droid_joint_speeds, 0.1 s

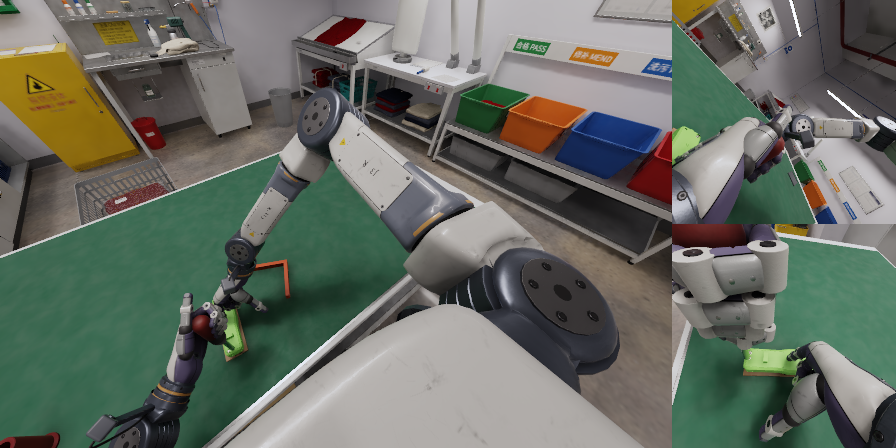R joints 98 12 -140 93 -48 17 173, 440 6 61, -42 -3 -91, 49 83 -26, 72, tips 15 -12 123, 15 106 124, 6 43 74, -10 40 66, -21 39 59. L joints -16 21 -19 118 115 -31 -2, 379 11 217, -8 -98 18, -100 7 -4, 0, tips 66 -96 78, 21 -42 84, 5 -35 77, -11 -32 71, -29 -46 77. Torso joints 726. Base. Head -39 48. Camera 110 -50 675, 52 -42 -75, -63 -78 0

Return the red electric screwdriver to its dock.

[0.00, 0.00, 0.00, 0.00, 0.00, 0.00, 0.00, 0.24, 0.000, 0.000, 0.000, 0.000, 0.000, 0.000, 0.000, 0.000, 0.000, 0.000, 0.000, 0.000, 0.000, 0.000, 0.000, 0.05, 0.12, -0.06, 0.17, -0.11, 0.16, 0.23, 1.00, 0.000, 0.000, 0.000, 0.000, 0.000, 0.000, 0.000, 0.000, 0.000, 0.000, 0.000, 0.000, 0.000, 0.000, 0.000, 0.000, 0.000, 0.000, 0.00, 0.00, 0.00]
